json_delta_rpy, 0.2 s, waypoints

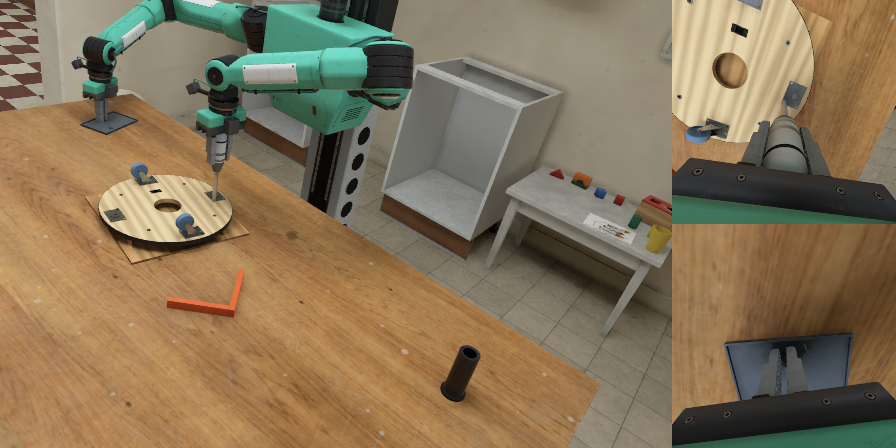R 468 -500 15, 0 0 -100, -90 -43 0, 8. L 511 100 159, 0 -1 -100, -100 0 0, 35. Base. Camera 1305 999 752, -71 -47 -52, -63 75 19

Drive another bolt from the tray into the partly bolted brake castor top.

{"right": {"position": {"x": 0.0, "y": -0.1, "z": -1.2}, "rotation": {"roll": 0.0, "pitch": 0.1, "yaw": 0.0}, "grip": 0.08}, "left": {"position": {"x": 0.1, "y": -0.2, "z": -3.7}, "rotation": {"roll": -0.2, "pitch": -0.2, "yaw": -0.2}, "grip": 0.00}, "base": {"forward": -0.1, "left": -0.1, "turn_left": 0.0}}
